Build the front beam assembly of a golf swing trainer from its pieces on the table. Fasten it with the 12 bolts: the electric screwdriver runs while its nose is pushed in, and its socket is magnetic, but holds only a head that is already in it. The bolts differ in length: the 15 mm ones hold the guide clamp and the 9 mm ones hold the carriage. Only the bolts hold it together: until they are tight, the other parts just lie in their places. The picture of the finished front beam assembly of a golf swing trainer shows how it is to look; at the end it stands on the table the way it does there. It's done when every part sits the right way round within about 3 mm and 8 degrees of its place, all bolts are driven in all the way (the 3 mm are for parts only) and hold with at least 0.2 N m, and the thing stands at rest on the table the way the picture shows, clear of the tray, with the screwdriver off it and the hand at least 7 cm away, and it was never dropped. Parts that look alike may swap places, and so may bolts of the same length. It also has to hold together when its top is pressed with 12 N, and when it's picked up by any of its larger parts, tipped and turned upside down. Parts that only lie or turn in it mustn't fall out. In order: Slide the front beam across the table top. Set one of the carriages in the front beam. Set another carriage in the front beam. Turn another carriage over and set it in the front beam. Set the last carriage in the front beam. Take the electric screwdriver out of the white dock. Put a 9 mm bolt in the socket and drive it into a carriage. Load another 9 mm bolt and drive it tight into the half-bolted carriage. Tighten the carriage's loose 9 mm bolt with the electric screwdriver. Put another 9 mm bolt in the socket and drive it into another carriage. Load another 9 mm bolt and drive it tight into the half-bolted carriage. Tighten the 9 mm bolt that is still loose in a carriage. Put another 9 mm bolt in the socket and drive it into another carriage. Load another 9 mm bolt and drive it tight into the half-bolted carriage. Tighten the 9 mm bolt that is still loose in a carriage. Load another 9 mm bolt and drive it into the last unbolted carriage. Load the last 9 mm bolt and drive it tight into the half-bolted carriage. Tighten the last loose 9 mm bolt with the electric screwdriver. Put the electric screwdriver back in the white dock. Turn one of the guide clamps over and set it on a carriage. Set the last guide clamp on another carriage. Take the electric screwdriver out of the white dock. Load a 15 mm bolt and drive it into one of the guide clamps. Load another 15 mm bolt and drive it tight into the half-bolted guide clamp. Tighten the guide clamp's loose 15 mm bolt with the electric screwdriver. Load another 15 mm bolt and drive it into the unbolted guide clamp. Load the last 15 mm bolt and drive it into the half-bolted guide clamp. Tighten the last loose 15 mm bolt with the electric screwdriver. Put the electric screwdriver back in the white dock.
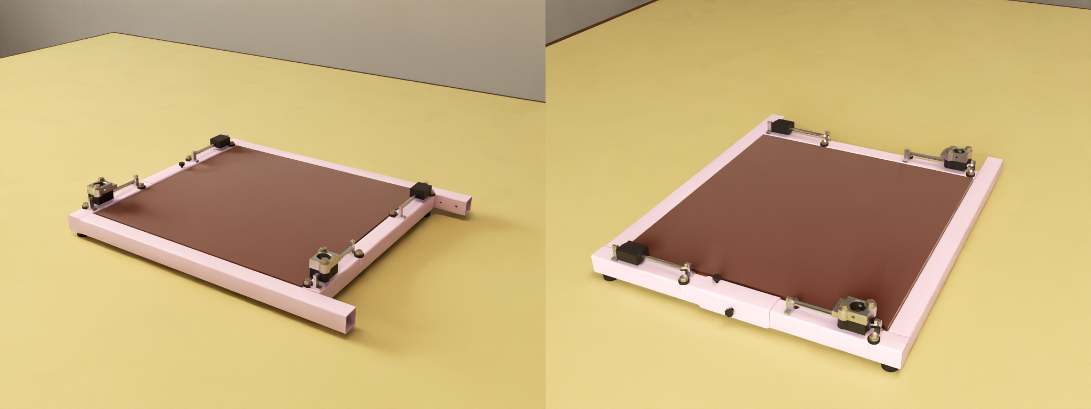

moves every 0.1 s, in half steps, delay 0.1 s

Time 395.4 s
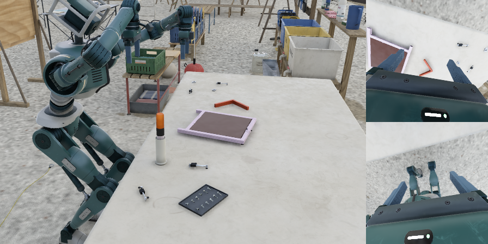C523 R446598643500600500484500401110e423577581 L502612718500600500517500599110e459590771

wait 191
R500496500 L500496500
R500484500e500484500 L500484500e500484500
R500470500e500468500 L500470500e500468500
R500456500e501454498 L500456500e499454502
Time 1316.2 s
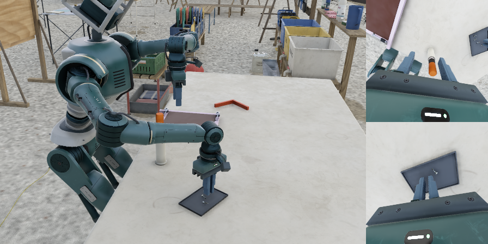C523 R523674506500600500426500433009e452607486 L492623577500600501508501400061e505580648

L447510451500532500500
L464510465498522499500
L479508480498514499500
L491504491
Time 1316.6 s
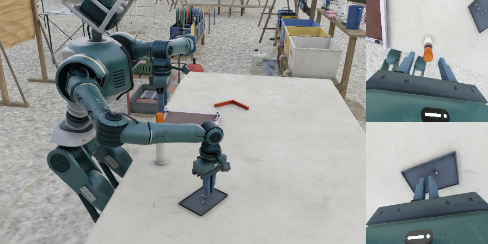C523 R523674506500600500426500433009e452607486 L482625568500600500487500401061e503581639

hold
hold
hold
hold
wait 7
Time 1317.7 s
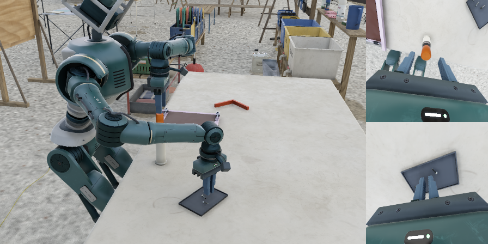C523 R523674506500600500426500433009e452607486 L481625567500600500485500401061e503581638

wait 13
L499502502
L499506502
L497516501
L496526503499500502500
L496538503
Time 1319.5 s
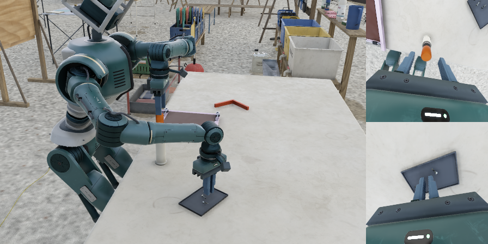C523 R523674506500600500426500433009e452607486 L480628568500600500485500401061e503582639

L498546504
L498554504
L497558501
L498558499502500501482
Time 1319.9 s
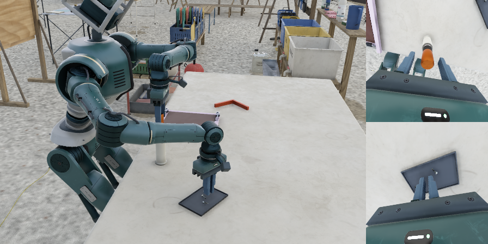C523 R523674506500600500426500433009e452607486 L480640568500600500485500401061e504588640

L500552500
L502540501500500500500
L502526501
L500516500
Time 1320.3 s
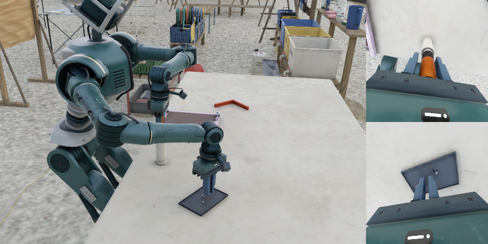C523 R523674506500600500426500433009e452607486 L480649568499600500485500401043e504593639

L500510500
hold
hold
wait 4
L501500498
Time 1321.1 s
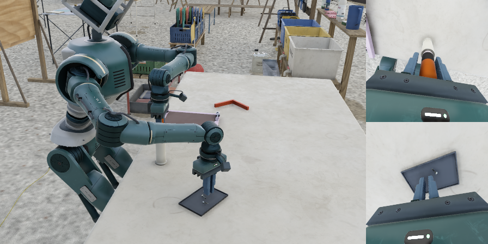C523 R523674506500600500426500433009e452607486 L480650568499600500485500401043e504593639

L499502497
L499502497
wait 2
L500502500
hold
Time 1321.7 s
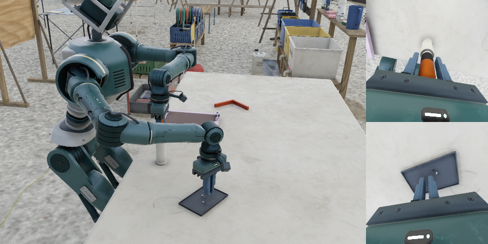C523 R523674506500600500426500433009e452607486 L480650568499600500485500401043e504593639

hold
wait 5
L500502500
hold
hold
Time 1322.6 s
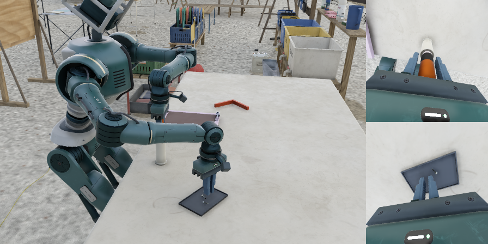C523 R523674506500600500426500433009e452607486 L480651568499600500485500401043e504594639

hold
L500502500
hold
hold
hold
hold
hold
hold
hold
L500502500
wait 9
Le500492500
hold
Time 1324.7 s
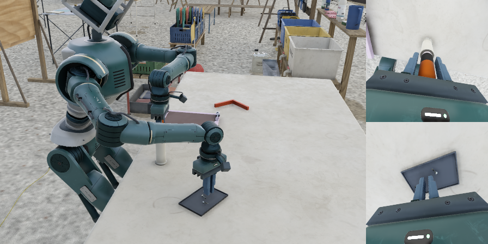C523 R523674506500600500426500433009e452607486 L480651568499600500485500401043e504593639

L500502500500500500460
L500502500500500500460
L500502500500500500461
hold
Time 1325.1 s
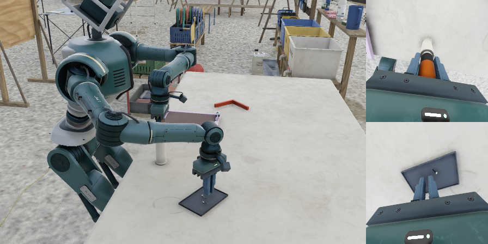C523 R523674506500600500426500433009e452607486 L480651568499600500485500401030e504593639

hold
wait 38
R500502500 L499498502
R497506501 L501492503
R493510501 L501478503
